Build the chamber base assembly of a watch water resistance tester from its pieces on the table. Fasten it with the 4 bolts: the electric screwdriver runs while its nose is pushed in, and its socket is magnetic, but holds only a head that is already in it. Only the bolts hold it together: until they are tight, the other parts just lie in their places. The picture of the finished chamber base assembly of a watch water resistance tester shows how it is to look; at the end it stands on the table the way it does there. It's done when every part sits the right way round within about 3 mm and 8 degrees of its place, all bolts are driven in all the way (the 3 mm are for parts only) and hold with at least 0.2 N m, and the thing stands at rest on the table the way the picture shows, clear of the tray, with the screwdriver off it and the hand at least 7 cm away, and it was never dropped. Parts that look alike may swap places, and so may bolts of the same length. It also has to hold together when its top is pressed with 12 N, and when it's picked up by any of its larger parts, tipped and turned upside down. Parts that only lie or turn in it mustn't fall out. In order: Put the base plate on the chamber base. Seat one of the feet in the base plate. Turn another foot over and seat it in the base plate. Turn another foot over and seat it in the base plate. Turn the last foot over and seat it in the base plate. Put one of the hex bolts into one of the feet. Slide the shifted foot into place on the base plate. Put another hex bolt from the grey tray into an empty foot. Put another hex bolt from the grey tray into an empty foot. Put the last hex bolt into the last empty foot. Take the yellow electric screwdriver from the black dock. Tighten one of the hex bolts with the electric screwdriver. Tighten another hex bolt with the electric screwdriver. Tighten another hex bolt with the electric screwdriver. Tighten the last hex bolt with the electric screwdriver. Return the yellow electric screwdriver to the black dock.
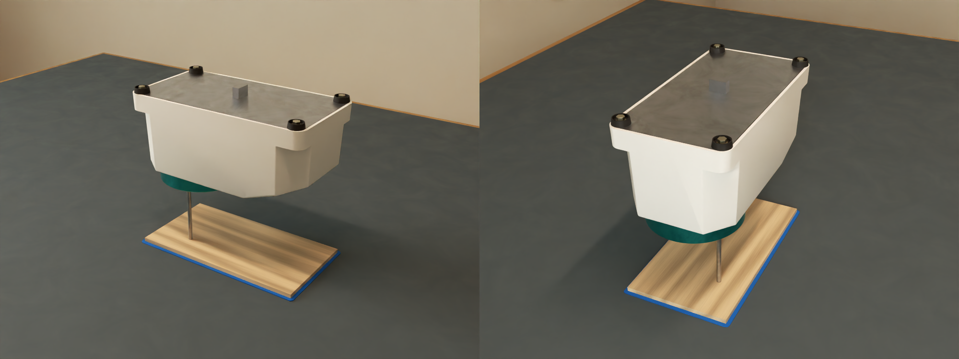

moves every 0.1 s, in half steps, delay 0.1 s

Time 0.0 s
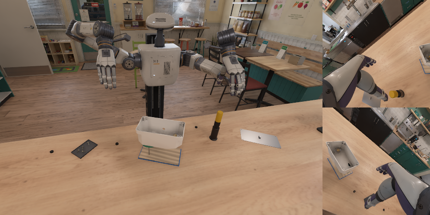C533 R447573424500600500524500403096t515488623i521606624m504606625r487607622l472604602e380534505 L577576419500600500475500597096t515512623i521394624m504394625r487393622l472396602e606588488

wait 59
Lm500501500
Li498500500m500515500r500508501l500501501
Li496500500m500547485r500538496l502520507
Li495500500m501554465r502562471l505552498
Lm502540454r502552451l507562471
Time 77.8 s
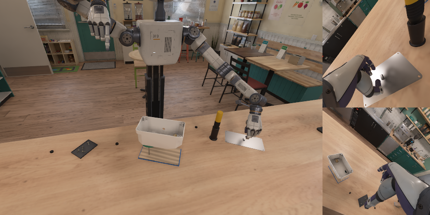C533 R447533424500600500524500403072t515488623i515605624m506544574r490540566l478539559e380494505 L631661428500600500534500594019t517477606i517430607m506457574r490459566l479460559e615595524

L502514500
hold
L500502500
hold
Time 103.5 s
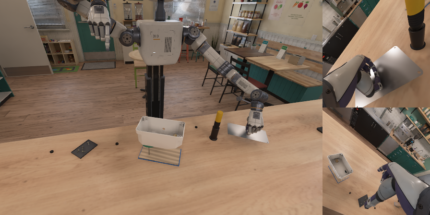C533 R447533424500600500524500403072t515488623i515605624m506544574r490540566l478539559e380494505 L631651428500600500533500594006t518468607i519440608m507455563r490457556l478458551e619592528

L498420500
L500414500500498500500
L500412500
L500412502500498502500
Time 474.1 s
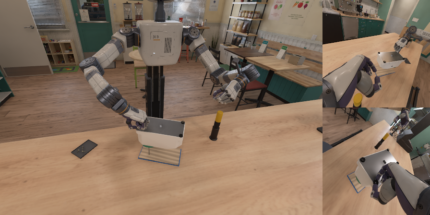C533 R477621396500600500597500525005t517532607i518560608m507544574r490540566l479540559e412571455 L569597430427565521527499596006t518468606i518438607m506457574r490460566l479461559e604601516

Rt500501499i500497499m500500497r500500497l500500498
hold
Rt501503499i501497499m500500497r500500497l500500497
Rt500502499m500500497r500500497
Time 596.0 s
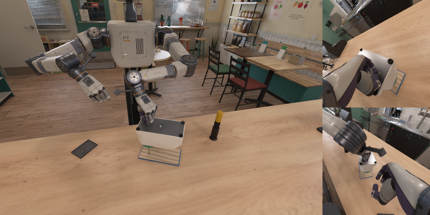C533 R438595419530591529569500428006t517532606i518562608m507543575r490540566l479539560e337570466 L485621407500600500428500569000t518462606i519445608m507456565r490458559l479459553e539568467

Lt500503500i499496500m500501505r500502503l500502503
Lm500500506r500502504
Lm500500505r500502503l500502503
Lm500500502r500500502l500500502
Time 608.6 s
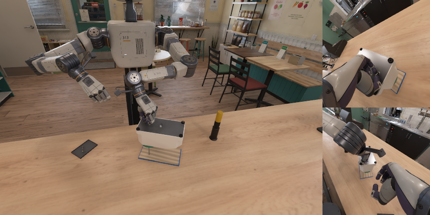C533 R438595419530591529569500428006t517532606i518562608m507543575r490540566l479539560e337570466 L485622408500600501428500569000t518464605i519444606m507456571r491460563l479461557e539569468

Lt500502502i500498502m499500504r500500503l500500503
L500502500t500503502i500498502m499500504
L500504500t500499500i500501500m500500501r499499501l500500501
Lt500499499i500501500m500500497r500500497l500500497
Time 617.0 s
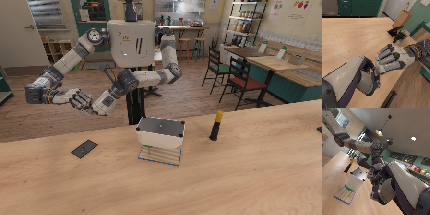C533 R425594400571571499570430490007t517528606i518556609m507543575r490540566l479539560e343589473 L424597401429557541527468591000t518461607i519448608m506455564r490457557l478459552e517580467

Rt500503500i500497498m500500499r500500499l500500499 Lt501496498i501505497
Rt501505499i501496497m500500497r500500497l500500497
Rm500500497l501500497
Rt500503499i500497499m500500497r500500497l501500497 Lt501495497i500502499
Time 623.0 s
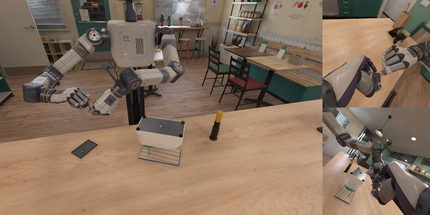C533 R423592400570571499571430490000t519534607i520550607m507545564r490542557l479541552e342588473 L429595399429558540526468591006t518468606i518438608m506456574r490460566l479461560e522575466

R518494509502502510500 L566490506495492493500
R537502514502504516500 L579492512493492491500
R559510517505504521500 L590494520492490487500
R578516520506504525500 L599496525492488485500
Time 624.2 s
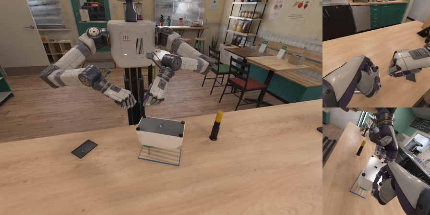C533 R469605413519598505595483476000t519534607i520550607m507545564r490542557l479541552e365581449 L488593412443581508493485599006t518468606i518438608m506456574r490460566l479461560e571571491

R572530519504504524500 L602502529492488485500
R553528514505504517500 L597502527492488485500
R534526509502504512500 L595500527490488485500
R519526507501502508500 L587498525490488485500
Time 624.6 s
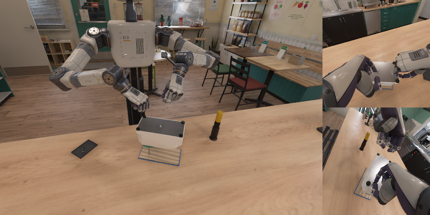C533 R481610416506600508596496473000t519535607i520550607m507545564r490542557l479541552e377581444 L508594417450587499483492598006t518468606i518438608m506456574r490460566l479461560e579570502

R509520505 L574500521494490487500e533478554
R502518502 L559500515494492491500
R498512498 L540500510497494494500
R498508500 L523500506497496496500
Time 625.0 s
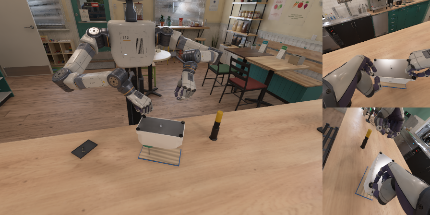C533 R482615417504600508596498472000t519535607i520550607m507545564r490542557l479541552e380583443 L523594421458590490476499597006t518468606i518438608m506456574r490460566l479461560e587566515

L511500502
hold
hold
L500500500
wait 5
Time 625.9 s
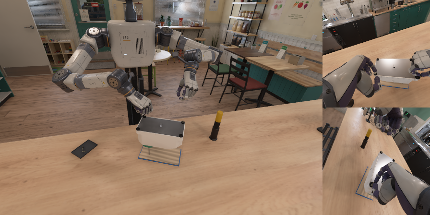C533 R482615417504600508596498472000t519535607i520550607m507545564r490542557l479541552e380583444 L525594421459590489475500597006t518468606i518438608m506456574r490460566l479461560e587565516

hold
hold
hold
hold
hold
hold
hold
hold
Rt499502498
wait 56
R502500498497500494500
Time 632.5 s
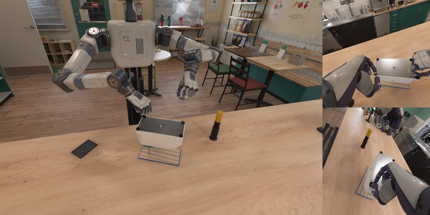C533 R482615417504600508596498472000t518535606i520550607m507545564r490542557l479541552e380583444 L525594421459590489475500597006t518468606i518438608m506456574r490460566l479461560e587565516

R502502498494500489500t500502499
R500502498492500485500
R498502498492500485500 L500500500
R498502500492500485500t500502498
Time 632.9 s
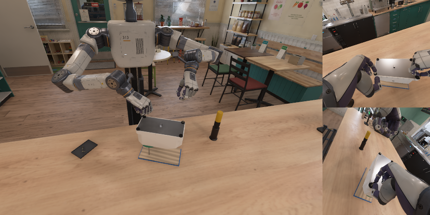C533 R483615416511599504596491472000t518534607i520550607m507545564r490542557l479541552e378585445 L525594421459590489475500597006t518468606i518438608m506456574r490460566l479461560e588565516

R500502500492500485500
R502502500491500483500
R500504498492500485500
R498502498494500489500
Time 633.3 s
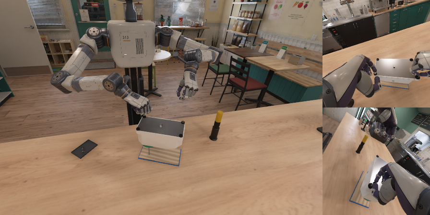C533 R483616416522598498594479473000t518534607i520550607m507545564r490542557l479541552e373588449 L525594421459590489475500597006t518468606i518438608m506456574r490460566l479461560e588565517

hold
hold
hold
hold
hold
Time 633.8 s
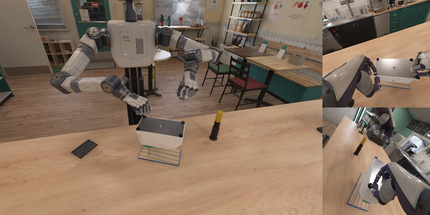C533 R483616416526596495593473474000t518534607i520550607m507545564r490542557l479541552e372589451 L525594421459590489475500597006t518468606i518438608m506456574r490460566l479461560e588565517

hold
hold
hold
hold
hold
hold
hold
hold
hold
hold
hold
hold
R502502500
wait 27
R500504500 L500502500
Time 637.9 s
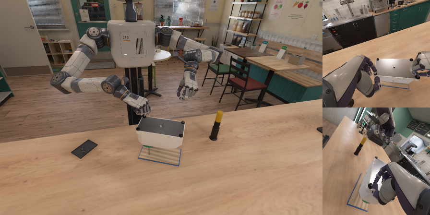C533 R483616416526596495593473474000t518534607i520550607m507545564r490542557l479541552e372590451 L525594421459590489475500597006t518468606i518438608m506456574r490460566l479461560e588565517

R500508500 L500506500
R500508500 L500508500
hold
hold
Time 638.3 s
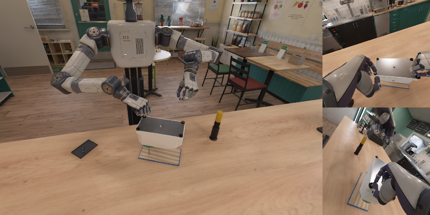C533 R483617416526596495593473474000t518534607i520550607m507545564r490542557l479541552e372590451 L525595421459590489475500597006t518468606i518438608m506456574r490460566l479461560e587566517

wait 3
Ri500496498
hold
hold
Ri501497498
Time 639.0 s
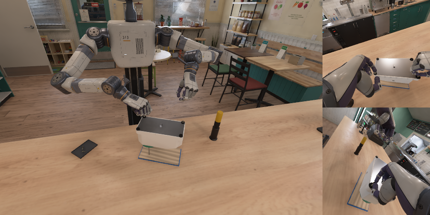C533 R483617416526596495593473474000t519534607i519550607m507545564r490542557l479541552e372590451 L525595421459590489475500597006t518468606i518438608m506456574r490460566l479461560e587566517

hold
hold
hold
hold
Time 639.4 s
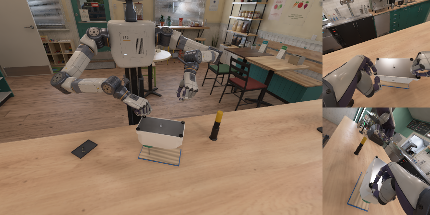C533 R483617416526596495593473474000t519534607i520550607m507545564r490542557l479541552e372590451 L525595421459590489475500597006t518468606i518438608m506456574r490460566l479461560e587566517

hold
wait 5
R500502500t500502499 L500502500
R500504500 L500504500
hold
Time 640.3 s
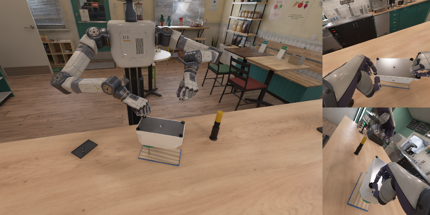C533 R483617416526596495593473474000t519534607i520550607m507545564r490542557l479541552e372590451 L525595421459590489475500597006t518468606i518438608m506456574r490460566l479461560e587566517

hold
hold
hold
hold
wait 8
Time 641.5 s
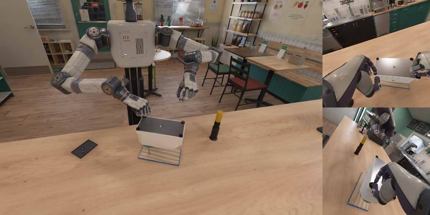C533 R483618416526596495593473474000t519534607i520550607m507545564r490542557l479541552e372590451 L525595421459590489475500597006t518468606i518438608m506456574r490460566l479461560e587566517

hold
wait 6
R500502500 L500502500
R500504500 L500506500
R500506500 L500506500
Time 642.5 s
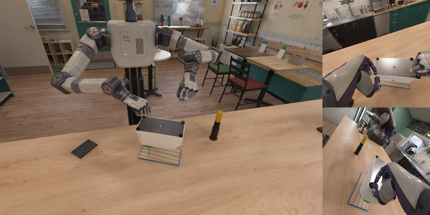C533 R483618416526596495593473474000t519534607i520550607m507545564r490542557l479541552e372590451 L525595421459590489475500597006t518468606i518438608m506456574r490460566l479461560e587566517

hold
hold
L500500500
hold
hold
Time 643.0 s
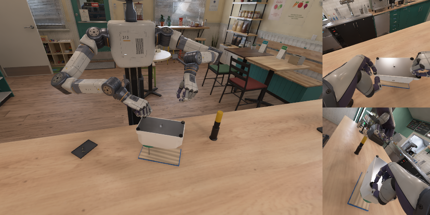C533 R483619416526596495593473474000t519534607i520550607m507545564r490542557l479541552e372590451 L525596421459590489475500597006t518468606i518438608m506456574r490460566l479461560e587566517

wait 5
Rt500501499i500498499
Rt500499500i500501500
Rt500497500i500502500
Rt500495500i500505500
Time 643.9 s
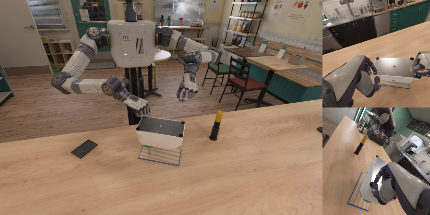C533 R483619416526596495593473474000t519534607i520551607m507545564r490542557l479541552e372590451 L525596421459590489475500597006t518468606i518438608m506456574r490460566l479461560e587566517

Rt500492501i499513500m500499503r500500502l500500502
Rt499498500i498511501m500499506r500499504l500500503
Rt499501500m499499507r500499504l500499503
Rt499503499m499500506r500500503
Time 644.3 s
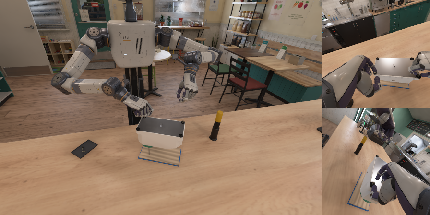C533 R483619416526596495593473474010t518528607i519563608m507543569r490542560l478541555e372590451 L525596421459590489475500597006t518468606i518438608m506456574r490460566l479461560e587566517

Rr500500502l500500502
Rr500500502l500500502
Rm500500501r500500502
Rr500500502l500500502
hold
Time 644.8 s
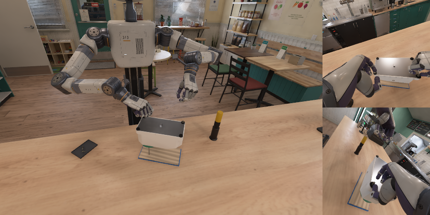C533 R483619416526596495593473474008t517530606i518564608m506543574r490541566l479539559e372590451 L525596421459590489475500597006t518468606i518438608m506456574r490460566l479461560e587566517

Rr500499502l501499502
hold
Rr500499501
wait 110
R500498500 L496502501500502500500t500505501i499496500
R500496500 L488502502498504500500
R500490500 L474506502494506501500t500503500
R498484500 L458510503490510502500
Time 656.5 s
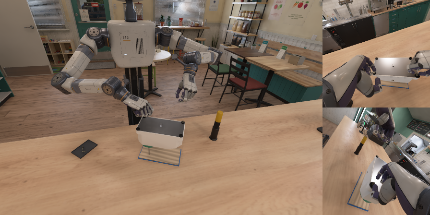C533 R483618416526596495593473474008t517530606i518564608m506543574r490540566l479539560e372590451 L523596421459590489477501597012t518472607i517434608m506456574r490460566l479461560e587567517

R492480499t500501500i500498499 L440514503486514502500
R479484497500498502500t500504499i500496498m500500498r500500498l500500498 L422516504482518503500
R463490496501496504500m500500497r500500497l500500497 L412514506478520503500
R444500493499492504500i500497499m500500497r500500497 L404514507478522503500
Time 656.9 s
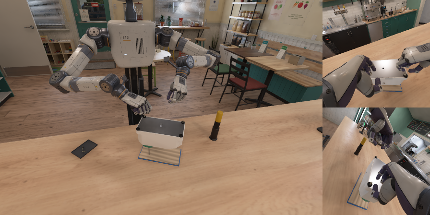C533 R479615415525597496594475475004t517533605i518561607m506543572r490540564l479539558e369588451 L507600422455588483489514598012t518472607i517434608m506456574r490460566l479461560e584574514

R428510491499490504500t500499501i500501501m500500502r500500502l500500502 L400510508476522504500
R413522487501490506500t500498501m500500502r500500502l500500502 L400508506476522504500e467540473
R402530485501490508500m500500502r500500502 L402508505476524504500
R399532486499490508500m500501502 L404514505476524504500
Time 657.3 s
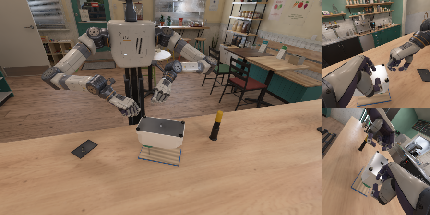C533 R461618413521598497596479482005t517532606i518562608m506543573r490540565l479539559e357584456 L486601423450583476506530595012t518472607i517434608m506456574r490460566l479461560e577582508

R397532486499488508500 L408526506477524506500
R395532488501488508500 L412536506477522506500
R395532488501488508500 L418546505478522503500
R395534488499488508500 L422554504478522503500
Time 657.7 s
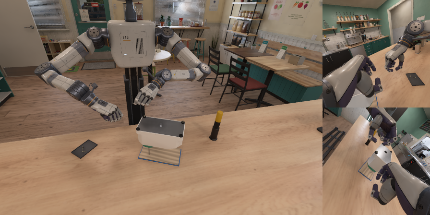C533 R442624411517599498598483489006t517532606i518562608m506544574r490540566l479539559e348581461 L469607424444578473518544588012t518472607i517434608m506456574r490460566l479461560e570591506

R395534486499488508500 L432556505478520503500
R395532486499488508500 L444550505483518505500
R397532488499488508500 L456538503486514504500
R401536489500488510500e478482516 L472526502490508502500
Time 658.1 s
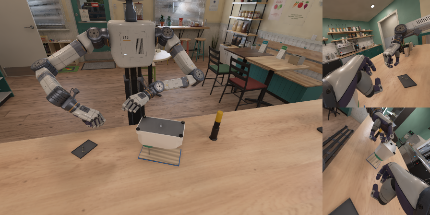C533 R419631408511599499599489498006t517532606i518562608m506544574r490540566l479539559e340578468 L455617424438573471529556578012t518472607i517434608m506456574r490460566l479461560e560600505

R407542488502490510500 L482518503494504501500
R422552490501490508500
R438566492499488508500
R459576494499488508500
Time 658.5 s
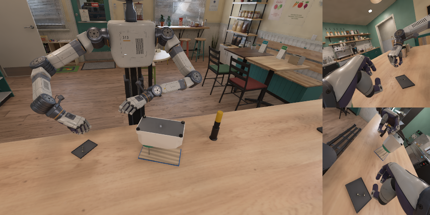C533 R401641406505600500600495506006t517532606i518562608m506544574r490540566l479539559e337576470 L452620425437571470531559574012t518472607i517434608m506456574r490460566l479461560e557604505

R475580496499490508500
R490578500499492506500
R498568500499494504500 L500500500
R502552500501496504500
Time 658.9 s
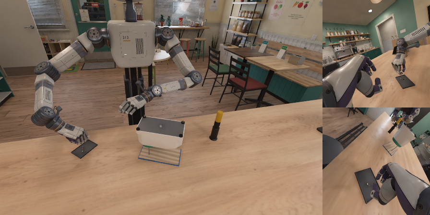C533 R396659405501600500599499514006t517532606i518562608m506544574r490540566l479539559e343584469 L452620425437571470531559575012t518472607i517434608m506456574r490460566l479461560e557604506

R502534500
R500520500
R498510500
hold
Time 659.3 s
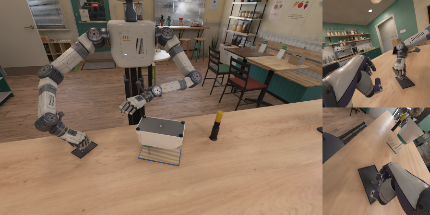C533 R396664405499600500599501514006t517532606i518562608m506544574r490540566l479539559e345587468 L452620425437571470531559575012t518472607i517434608m506456574r490460566l479461560e557604506

R500500500
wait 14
R500502500
R502504500
R502508498
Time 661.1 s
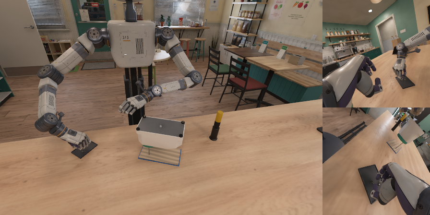C533 R396665405499600500599501514006t517532606i518562608m506544574r490540566l479539559e345587468 L452620425437571470531559575012t518472607i517434608m506456574r490460566l479461560e557604505

R502510498
R501510496
R501510496
R502510498
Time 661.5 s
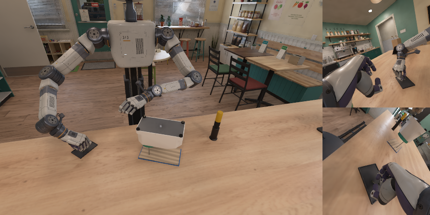C533 R396667405499600500599500514006t517532606i518562608m506544574r490540566l479539559e347588467 L452620425437571470531559575012t518472607i517434608m506456574r490460566l479461560e557604505

R502510500498500500500
R500510500
R500510500
R500508500
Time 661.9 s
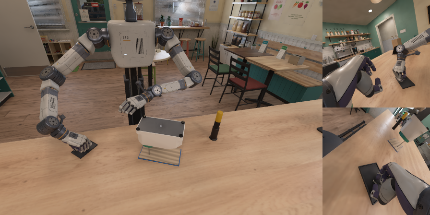C533 R396669404499600499599501514006t517532606i518562608m506544574r490540566l479539559e348589467 L452620425437571470531559575012t518472607i517434608m506456574r490460566l479461560e557604505

R502506500
R500506500
R500508500i499501501
R500500500
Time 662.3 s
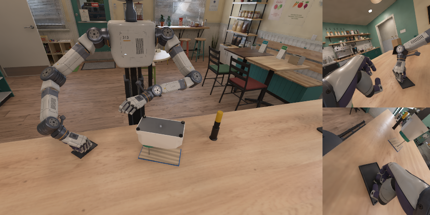C533 R396669404500600499599501514005t517532606i518561607m506544574r490540566l479539559e348590467 L452620425437571470531559575012t518472607i517434608m506456574r490460566l479461560e557604505

hold
Ri499502501
hold
hold
hold
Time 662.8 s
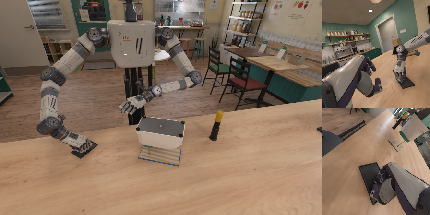C533 R396669404499600499599501514006t517532606i518562608m506544574r490540566l479539559e348589467 L452620425437571470531559575012t518472607i517434608m506456574r490460566l479461560e557604505

hold
hold
hold
hold
hold
Ri499501501
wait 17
Ri499502502
Rt500503500i500498501
Rt500502499i500498499m500500499
Rt501505498i501496498m500500497r500500498l500500498
R498504500t501506497i501494497m500500497r500500497
Rm500500497r500500497l501500497
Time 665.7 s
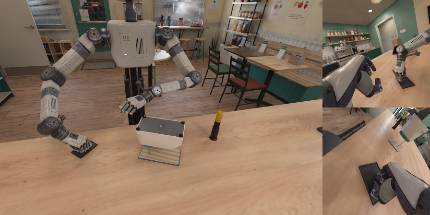C533 R396669404499600499599501514001t518536605i518559607m506544572r490540565l479539558e348589467 L452620425437571470531559575012t518472607i517434608m506456574r490460566l479461560e557604506

Rt500503499m500500497r500500497
R500502500t500501501i500499501m500500497r500500497l501501498
Rt500501500i500498500m500500497r500500497l500500498
R500504500m500500497r500500497l500500498
